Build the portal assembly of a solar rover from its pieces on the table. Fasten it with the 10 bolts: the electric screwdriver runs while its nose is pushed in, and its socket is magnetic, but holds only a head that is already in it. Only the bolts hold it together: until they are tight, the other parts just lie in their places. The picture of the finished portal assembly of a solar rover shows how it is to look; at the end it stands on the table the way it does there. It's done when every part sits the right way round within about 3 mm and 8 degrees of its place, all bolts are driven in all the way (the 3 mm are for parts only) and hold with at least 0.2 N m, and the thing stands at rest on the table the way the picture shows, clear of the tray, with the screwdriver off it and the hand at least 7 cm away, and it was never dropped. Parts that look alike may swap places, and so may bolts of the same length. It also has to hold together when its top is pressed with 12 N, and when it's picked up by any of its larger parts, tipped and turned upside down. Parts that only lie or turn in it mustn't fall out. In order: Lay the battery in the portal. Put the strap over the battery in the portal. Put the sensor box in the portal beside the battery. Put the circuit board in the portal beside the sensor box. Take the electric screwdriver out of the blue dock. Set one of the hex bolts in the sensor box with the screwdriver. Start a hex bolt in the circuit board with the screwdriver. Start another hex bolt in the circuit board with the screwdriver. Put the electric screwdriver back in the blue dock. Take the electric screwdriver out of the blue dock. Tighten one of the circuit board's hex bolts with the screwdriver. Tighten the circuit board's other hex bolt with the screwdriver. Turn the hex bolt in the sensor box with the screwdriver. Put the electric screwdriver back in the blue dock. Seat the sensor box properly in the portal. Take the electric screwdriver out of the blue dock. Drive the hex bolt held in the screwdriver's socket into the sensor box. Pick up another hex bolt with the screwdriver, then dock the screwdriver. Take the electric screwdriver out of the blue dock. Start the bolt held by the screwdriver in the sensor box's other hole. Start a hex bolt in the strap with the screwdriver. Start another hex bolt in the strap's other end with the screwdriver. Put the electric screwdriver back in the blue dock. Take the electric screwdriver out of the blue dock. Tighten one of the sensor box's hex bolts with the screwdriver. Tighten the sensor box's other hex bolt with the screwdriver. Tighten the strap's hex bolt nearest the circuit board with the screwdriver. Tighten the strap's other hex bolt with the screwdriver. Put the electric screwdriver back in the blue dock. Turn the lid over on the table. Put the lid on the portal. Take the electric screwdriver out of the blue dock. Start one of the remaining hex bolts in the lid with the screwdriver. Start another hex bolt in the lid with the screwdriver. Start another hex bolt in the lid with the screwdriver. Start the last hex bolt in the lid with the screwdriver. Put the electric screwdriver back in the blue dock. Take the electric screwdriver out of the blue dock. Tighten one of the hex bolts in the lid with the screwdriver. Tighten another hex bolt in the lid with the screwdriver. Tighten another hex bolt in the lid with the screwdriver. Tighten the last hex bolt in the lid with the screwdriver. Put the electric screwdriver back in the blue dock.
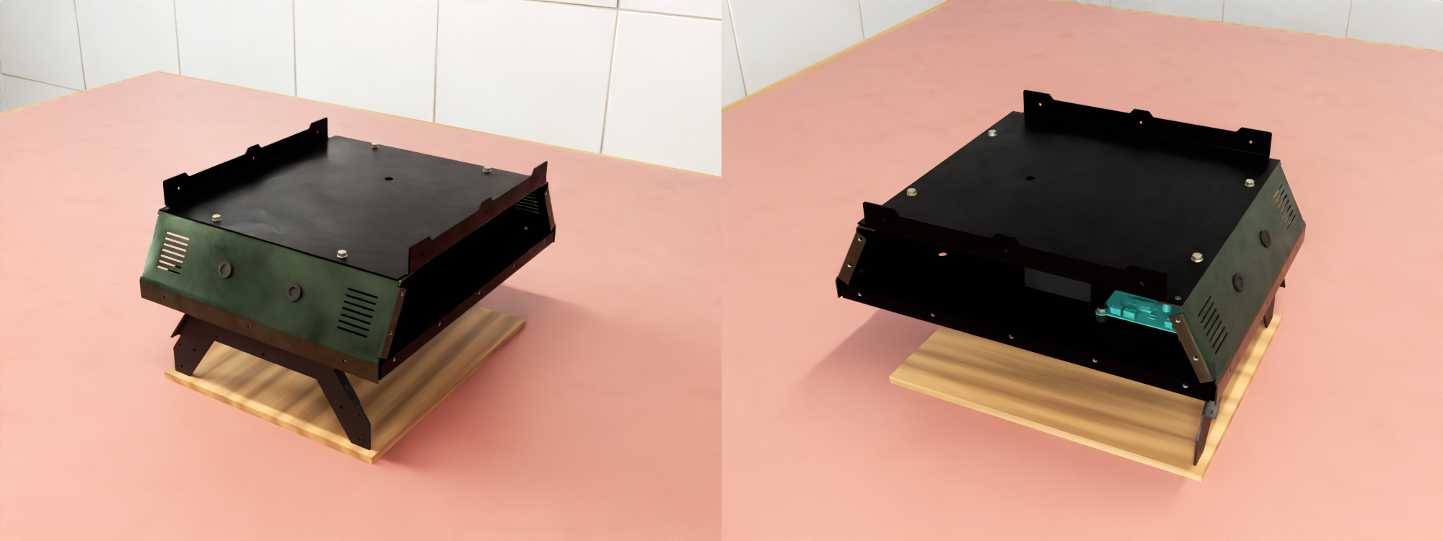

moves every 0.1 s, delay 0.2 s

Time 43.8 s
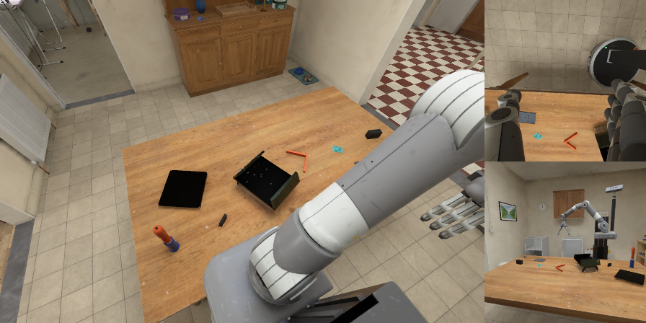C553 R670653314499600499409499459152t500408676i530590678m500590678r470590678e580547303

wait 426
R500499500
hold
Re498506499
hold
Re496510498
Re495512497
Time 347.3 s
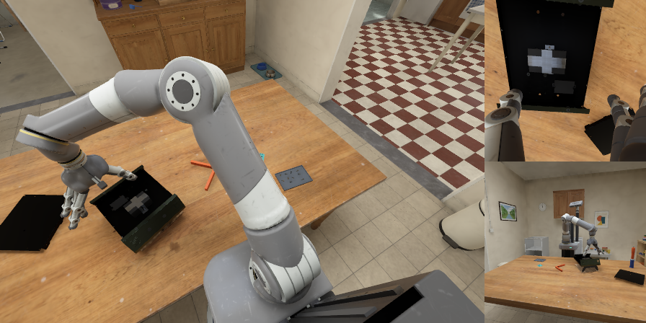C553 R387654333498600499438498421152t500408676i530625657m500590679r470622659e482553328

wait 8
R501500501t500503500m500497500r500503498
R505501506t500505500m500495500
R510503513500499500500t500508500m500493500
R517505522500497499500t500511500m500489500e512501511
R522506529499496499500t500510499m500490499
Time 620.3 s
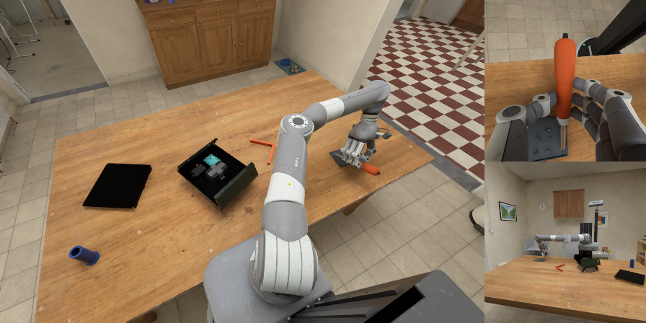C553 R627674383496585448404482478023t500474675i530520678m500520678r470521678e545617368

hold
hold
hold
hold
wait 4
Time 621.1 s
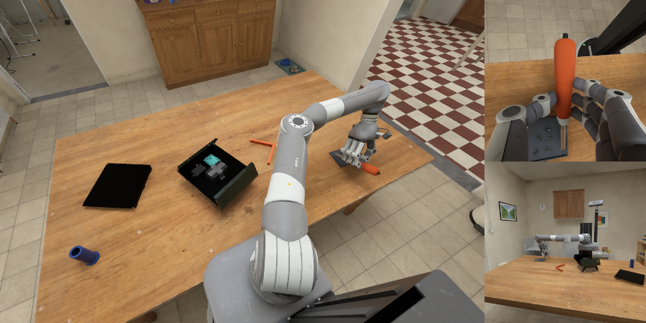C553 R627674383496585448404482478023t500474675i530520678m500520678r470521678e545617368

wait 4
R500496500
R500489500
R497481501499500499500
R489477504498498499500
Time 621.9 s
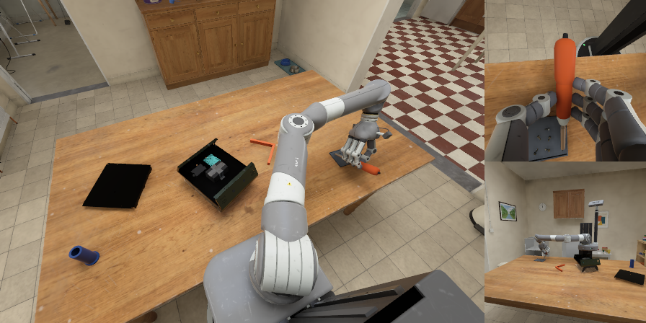C553 R627673383496585448404482478023t500474675i530520678m500520678r470521678e545617368

R478478509496496499500r500489496
R464484514493495498500
R455488517491493497500
R450490516491492497500
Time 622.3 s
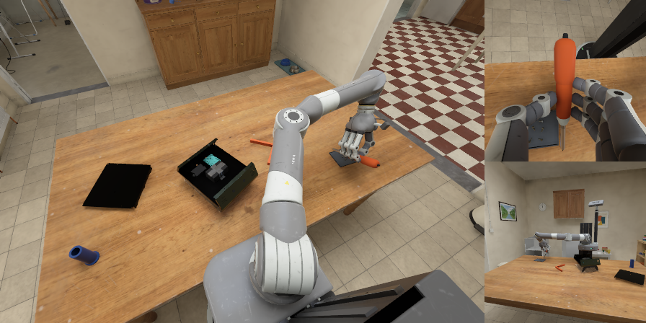C553 R618664386501582443405483474023t500474675i530520678m500520678r470521677e536611369

R450491514491492497500
R451491513490492496500
R451491513490492496500
R451490512491491496500
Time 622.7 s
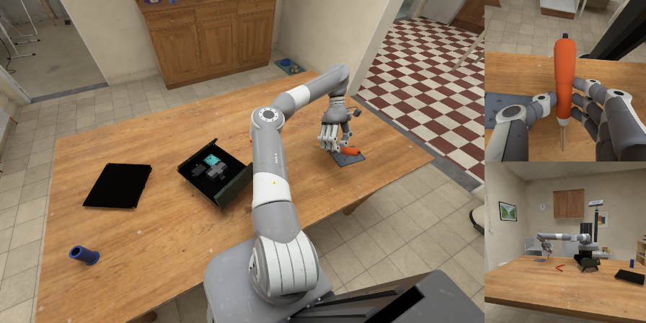C553 R599660392512575435408484465023t500474675i530520678m500520678r470521677e521611370

R451489510491490495500
R450488507491490494500
R449488505491490494500
R449488502492489493500
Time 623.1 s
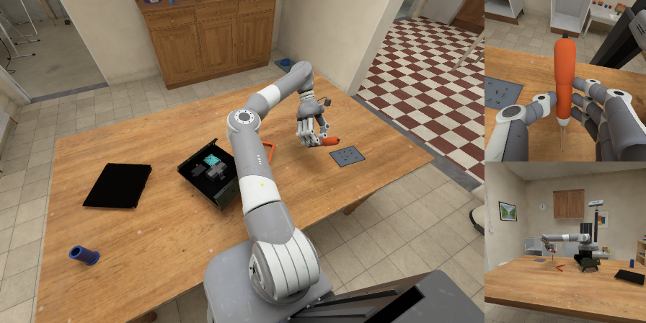C553 R578655397527564429412486454023t500474675i530519678m500520678r470521677e503612368

R450487501492489492500
R449486501492489492500
R449485501493488492500e460506478
R448484500493488492500
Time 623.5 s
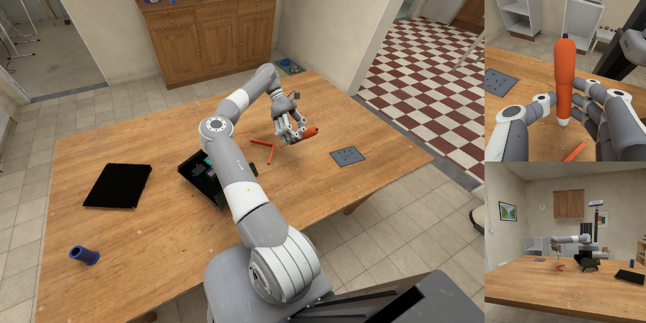C553 R556649398546552428420489441023t500474675i530519678m500520678r470521677e482613360

R447484498494487491500
R450484496494487490500
R451485494495487490500
R452484493496486491500
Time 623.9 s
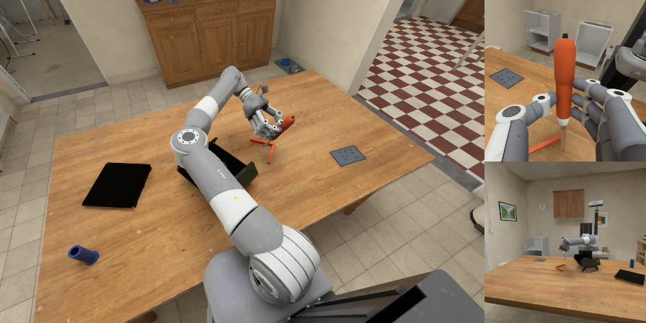C553 R533641398566538436433493426023t500474675i530519678m500520678r470521677e464614349

R453482492496486490500
R451483492497486490500
R451485491497486490500
R452486489498485490500
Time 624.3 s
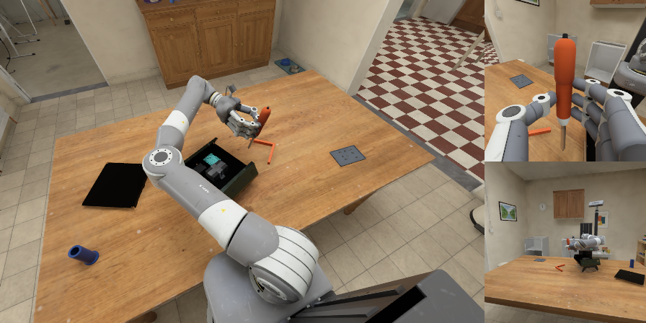C553 R513634395584523451450497413023t500474675i530519678m500520678r470521677e448617333

R452487488499485491500
R453487487500485491500
R456487487500485491500
R462492488500488492500
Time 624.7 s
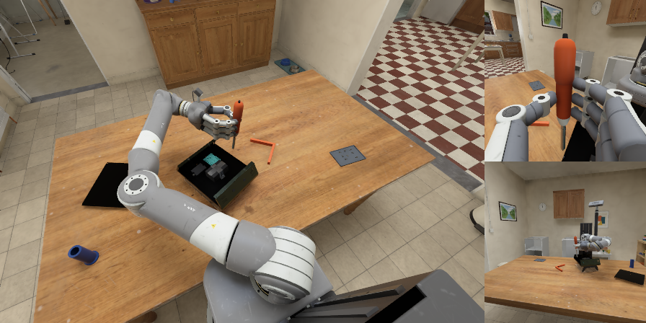C553 R491627391595510472472501404023t500474675i530519678m500520678r470521677e437621314

R470499492500491494500
R481508496500494496500
R490516497500496498500
R497523499
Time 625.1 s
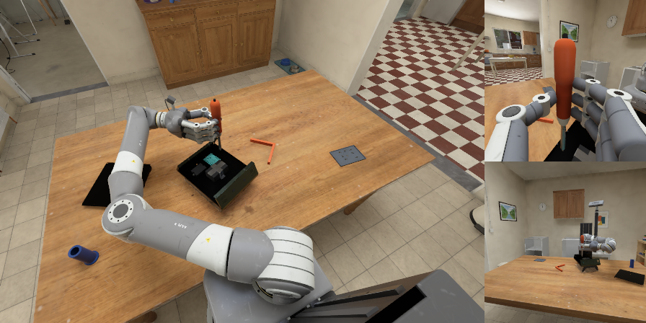C553 R475626386600499490490503401023t500474675i530519678m500520678r470521677e431627298

R500525501
R501521501
R501514500
R501506499
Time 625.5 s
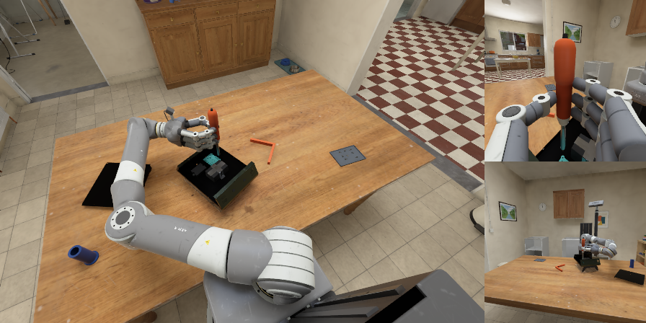C553 R474635386600498492492503400023t500474675i530519678m500520678r470521677e431632297

hold
R500499500
hold
hold
hold
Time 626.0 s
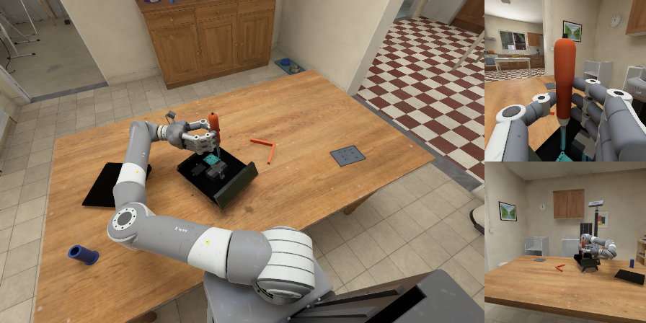C553 R474638386600498492492503400023t500474675i530519678m500520678r470521677e431634297

hold
hold
hold
hold
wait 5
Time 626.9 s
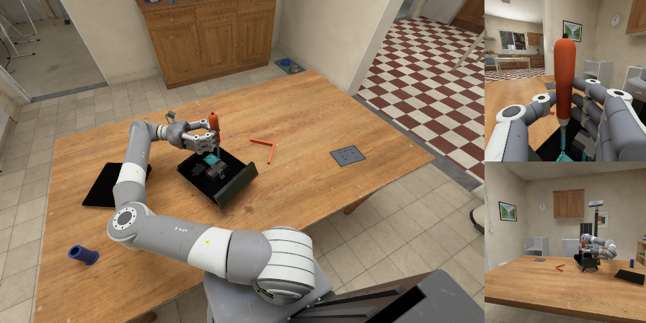C553 R474638386600498492492503400023t500474675i530519678m500520678r470521677e431633297

hold
hold
hold
hold
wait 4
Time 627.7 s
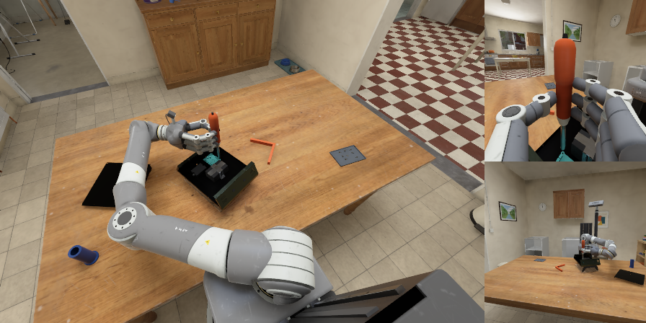C553 R474638386600498492492503400023t500474675i530519678m500520678r470521677e431633297

hold
hold
hold
hold
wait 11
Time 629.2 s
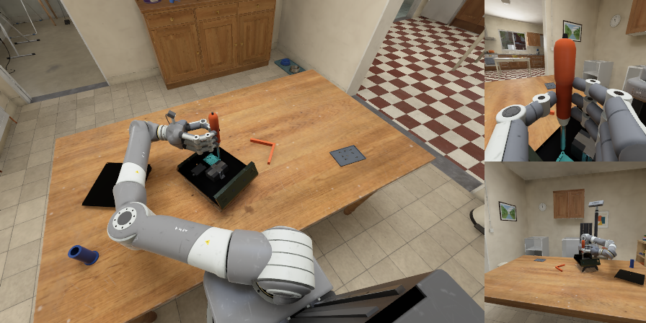C553 R474638386600498492492503400023t500474675i530519678m500520678r470521677e431633297

hold
hold
hold
hold
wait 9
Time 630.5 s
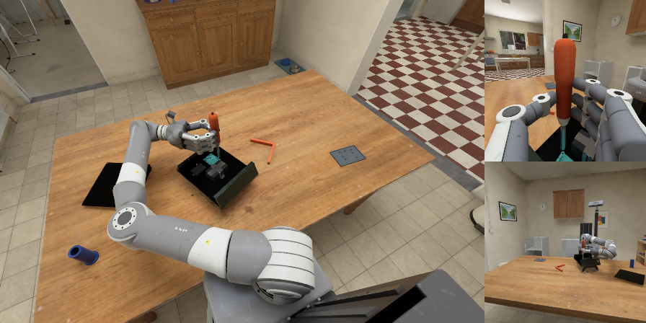C553 R474638386600498492492503400023t500474675i530519678m500520678r470521677e431633297

hold
Rt500523491
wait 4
R499502500
R498504499501500499500
hold
R500500500500500500500
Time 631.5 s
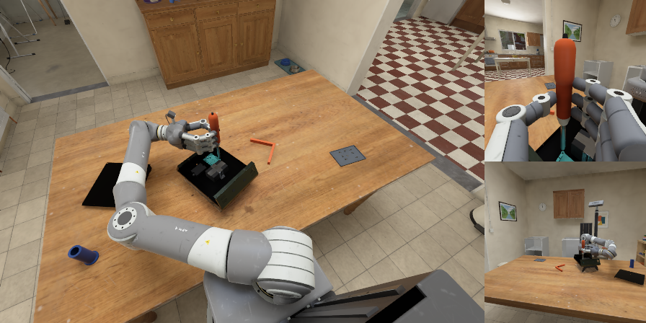C553 R474638386600499492492504400023t500474675i530519678m500520678r470521677e431634297

hold
hold
hold
hold
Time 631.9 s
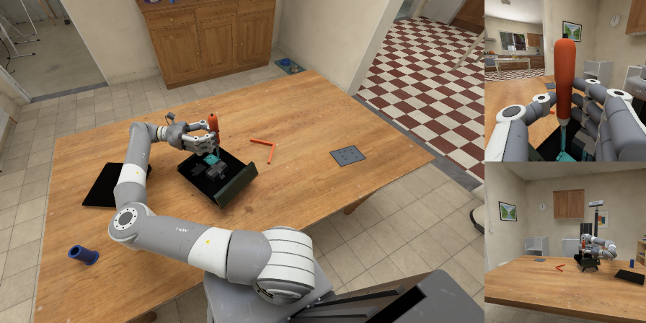C553 R473639386600498492492504400023t500474675i530519678m500520678r470521677e431634297

hold
hold
hold
hold
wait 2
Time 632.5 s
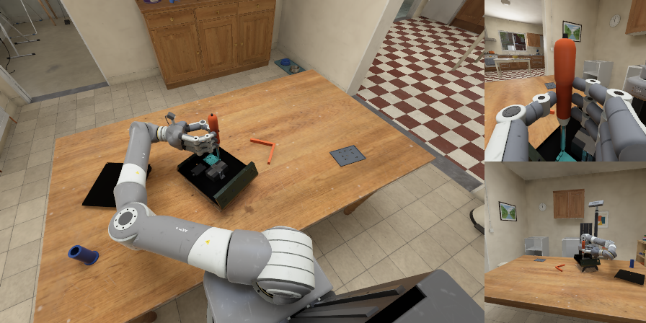C553 R473639386600498492492504400023t500474675i530519678m500520678r470521677e431634297

hold
hold
hold
hold
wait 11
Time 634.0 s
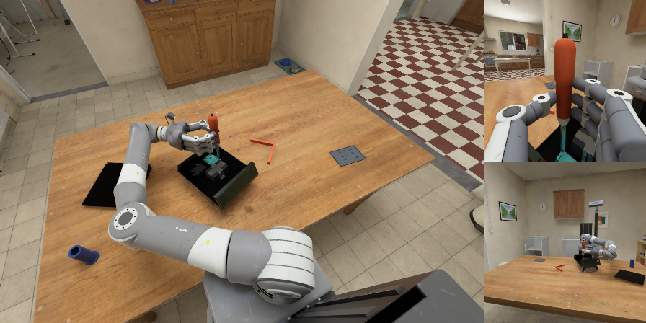C553 R474639386600498492492504400023t500474675i530519678m500520678r470521677e431634297

hold
hold
hold
hold
Ri500488496
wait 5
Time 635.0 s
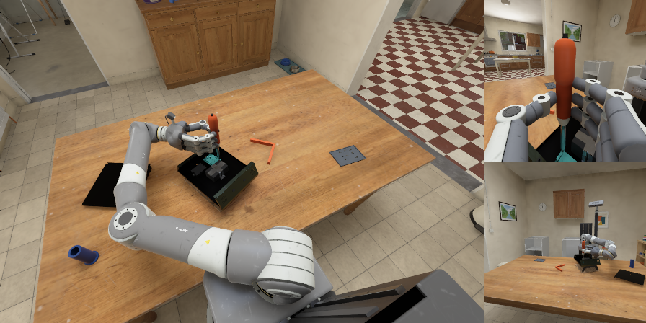C553 R473639386600498492492504400023t500474675i530520678m500520678r470521677e431634297

hold
hold
R499500500
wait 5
R500499500
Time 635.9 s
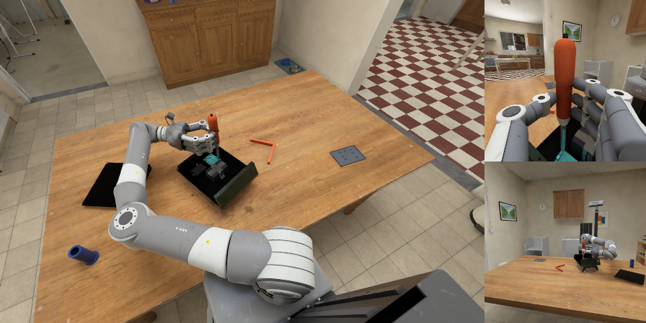C553 R473639386600498492492504400023t500474675i530520678m500520678r470521677e431634297

hold
hold
R501502499
R502505499
R502504499
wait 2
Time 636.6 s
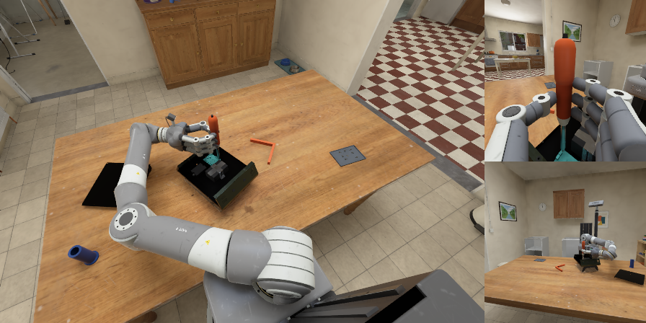C553 R474641386600498492492504400023t500474675i530520678m500520678r470521677e431635297

R500502500
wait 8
R500499501
R499496501
Rm500486495
R500498500500500500500
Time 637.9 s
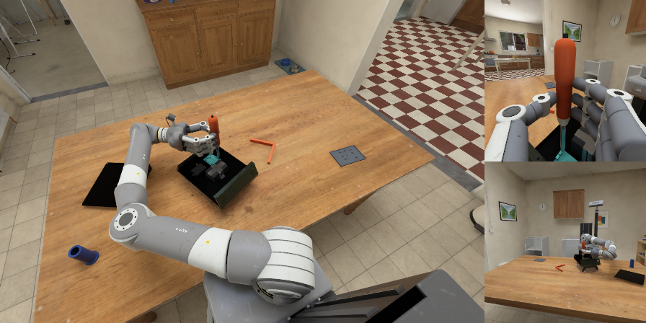C553 R474640386600498492492504400023t500474675i530520678m500520678r470521677e431635297

R500499500
hold
hold
hold
hold
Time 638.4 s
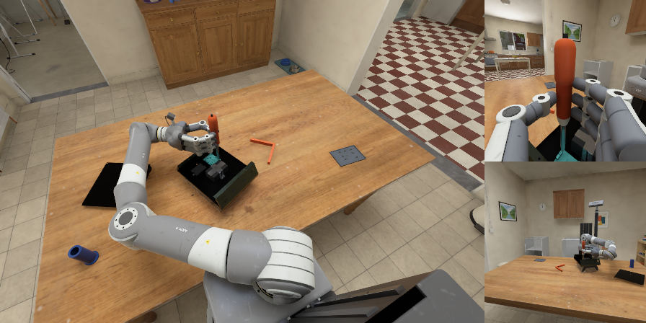C553 R473640386600498492492504400023t500474675i530520678m500520678r470521677e431634297

hold
hold
hold
hold
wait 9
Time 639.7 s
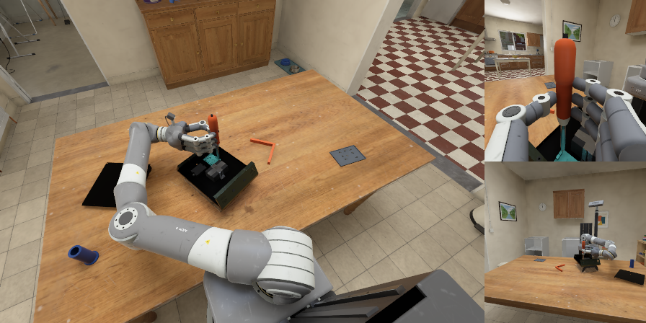C553 R473640386600498492492504400023t500474675i530520678m500520678r470521677e431634297

hold
hold
hold
hold
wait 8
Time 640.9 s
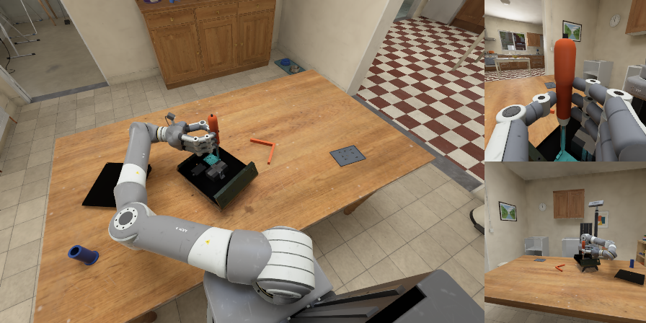C553 R473640386600498492492504400023t500474675i530520678m500520678r470521677e431634297

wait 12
Rr500489497
hold
R501498500
R501497500
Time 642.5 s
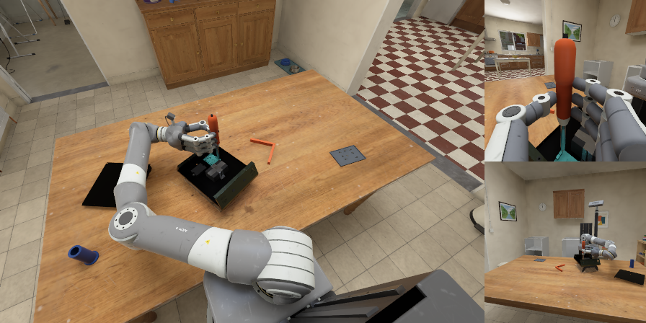C553 R473640386600498492492504400023t500474675i530520678m500520678r470521677e431634297

hold
hold
hold
hold
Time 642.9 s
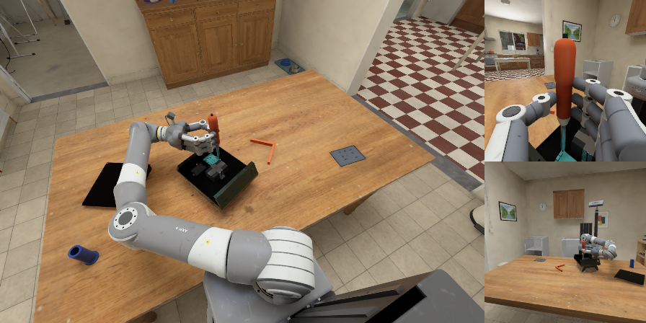C553 R473639386600498492492504400023t500474675i530520678m500520678r470521678e431634297

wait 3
R501502499
R503505499
R503504499
hold
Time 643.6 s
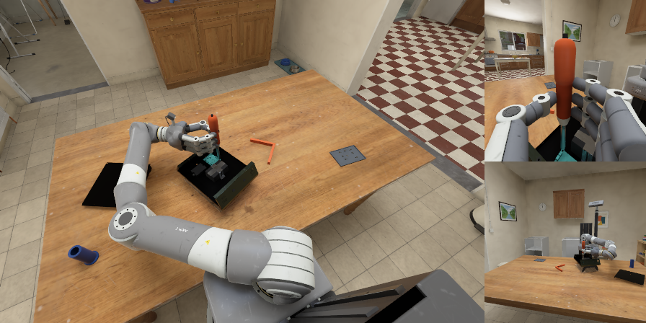C553 R474640386600498492492504400023t500474675i530520678m500520678r470521678e431634297

R500502500
Rr500489496
hold
hold
hold
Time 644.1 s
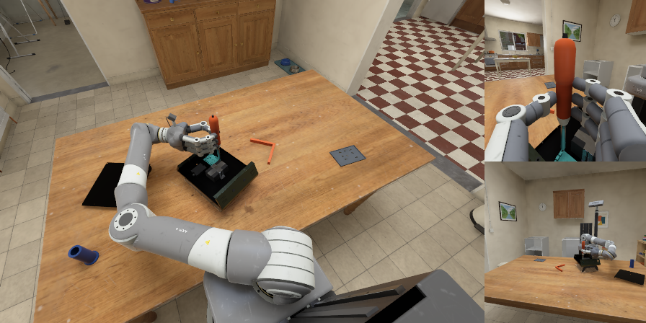C553 R474641386600498492492504400023t500474675i530520678m500520678r470521678e431635297

hold
hold
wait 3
R499499500
R497497500
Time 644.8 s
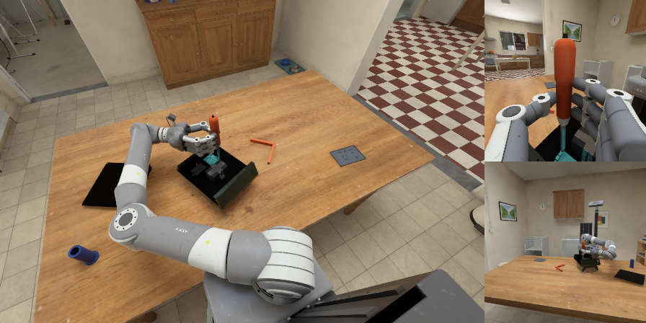C553 R474641386600498492492504400023t500474675i530520678m500520678r470521678e431635297

R497497500
R499497500
hold
hold
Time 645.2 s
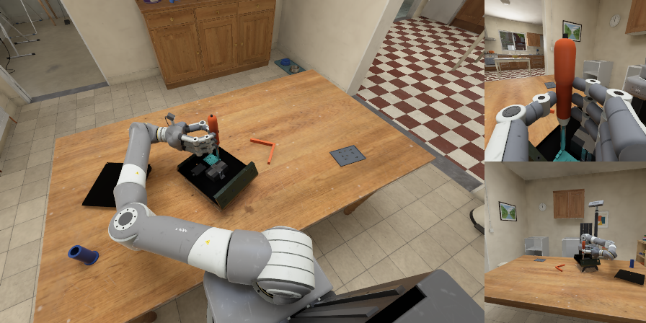C553 R473640386600498492492504400023t500474675i530520678m500520678r470521678e431635297

hold
hold
hold
hold
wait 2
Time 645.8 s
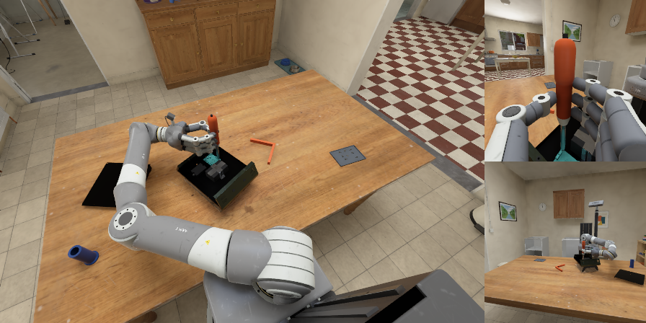C553 R473640386600498492492504400023t500474675i530520678m500520678r470521678e431634297

hold
hold
hold
hold
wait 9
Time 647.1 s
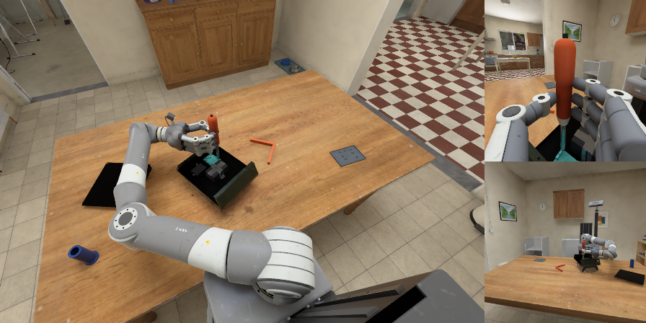C553 R473640386600498492492504400023t500474675i530520678m500520678r470521678e431634297

hold
hold
hold
hold
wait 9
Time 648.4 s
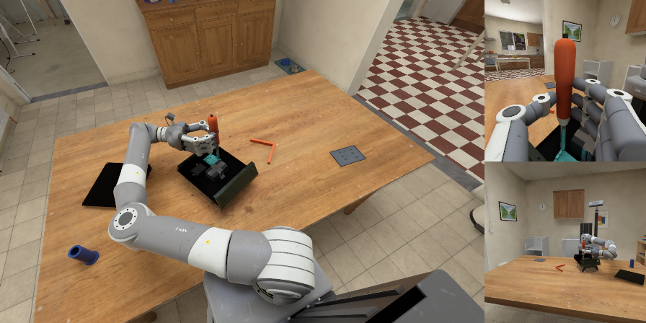C553 R473640386600498492492504400023t500474675i530520678m500520678r470521678e431634297

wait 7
R501498501
hold
R501498501
hold
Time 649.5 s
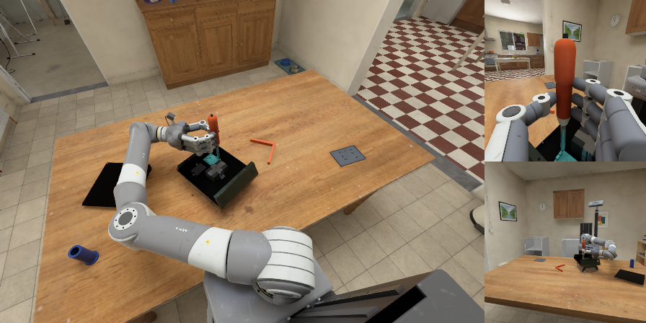C553 R473639386600498492492504400023t500474675i530520678m500520678r470521678e431634297

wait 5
R501500500
R502503499
R502505499
R501503499
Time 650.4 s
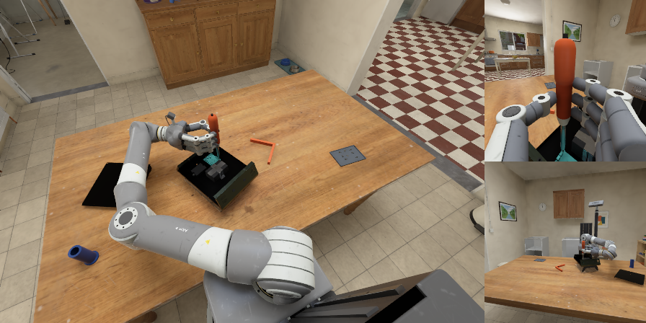C553 R474640386600498492492504400023t500474675i530520678m500520678r470521678e431634298

hold
hold
R501500500
hold
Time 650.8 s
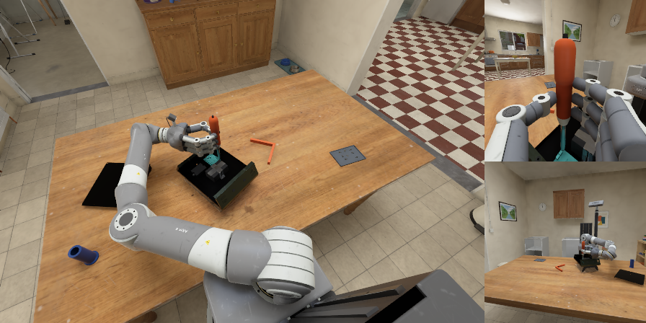C553 R474641386600498492492504400023t500474675i530520678m500520678r470521678e431635297

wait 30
Rr500488496
hold
hold
hold
hold
hold
hold
hold
hold
hold
hold
hold
hold
hold
hold
R500500500
R500501500
R500502500
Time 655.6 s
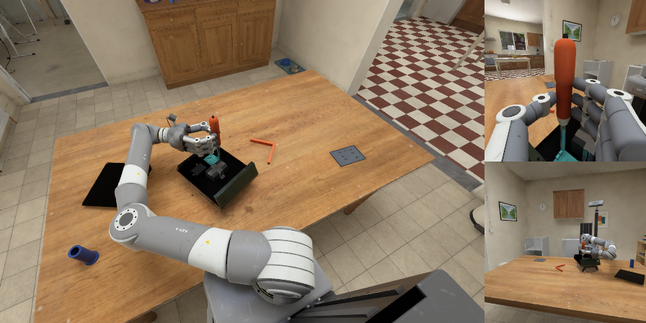C553 R474641386600498492492504400023t500474675i530520678m500520678r470521678e431635297

R500502499
R500502499
hold
R501502500
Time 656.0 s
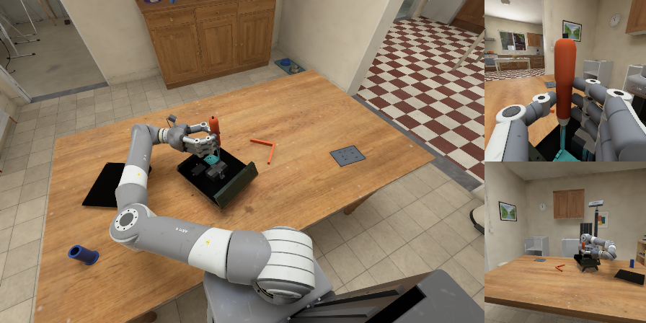C553 R474642386600498492492504400023t500474675i530520678m500520678r470521678e431636297

hold
hold
hold
hold
hold
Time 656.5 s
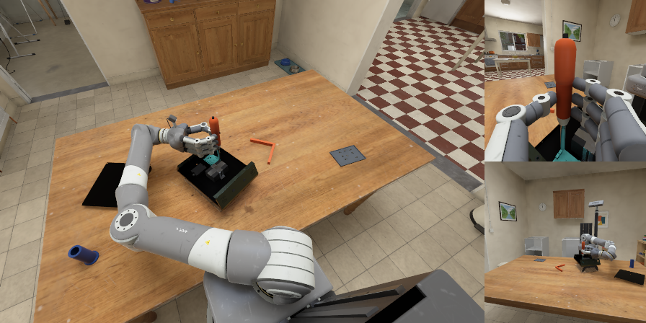C553 R474642386600498492492504400023t500474675i530520678m500520678r470521678e432636297

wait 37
Rm500487495
hold
Rt500522491
hold
hold
hold
hold
hold
hold
hold
hold
hold
hold
hold
Ri500487495
hold
hold
hold
hold
hold
hold
hold
hold
hold
hold
hold
hold
hold
hold
hold
hold
hold
hold
hold
R500502499
hold
hold
hold
hold
hold
hold
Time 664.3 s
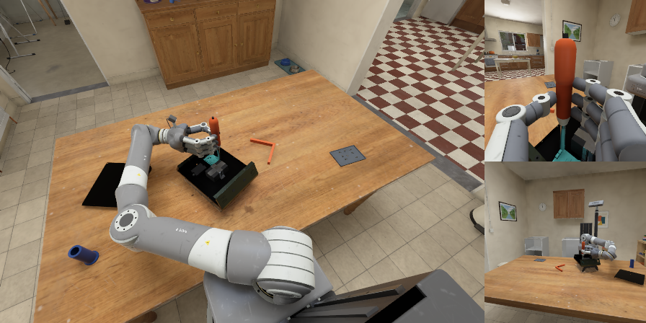C553 R474642386600498492492504400023t500474675i530520678m500520678r470521678e431636297

hold
hold
hold
hold
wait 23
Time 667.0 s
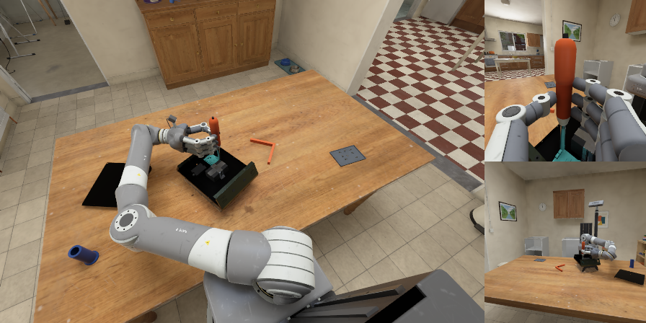C553 R474642386600498492492504400023t500474675i530520678m500520678r470521678e431636297

hold
R500502500
hold
hold
hold
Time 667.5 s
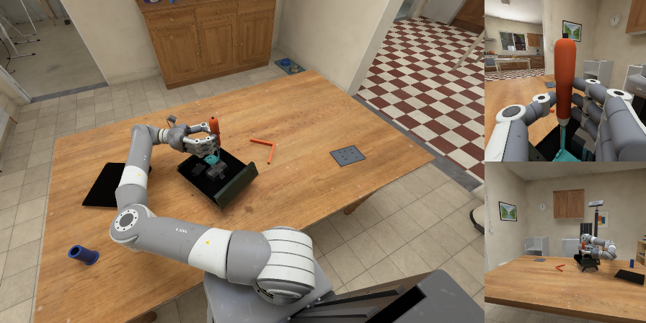C553 R474642386600498492492504400023t500474675i530519678m500520678r470521678e431636297

hold
hold
hold
hold
hold
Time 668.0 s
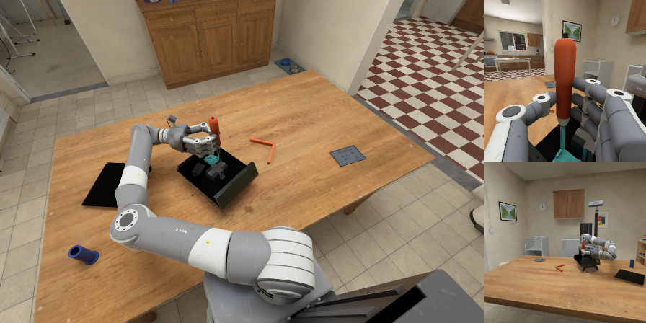C553 R474642386600498492492504400023t500474675i530519678m500520678r470521678e431636297

hold
hold
hold
hold
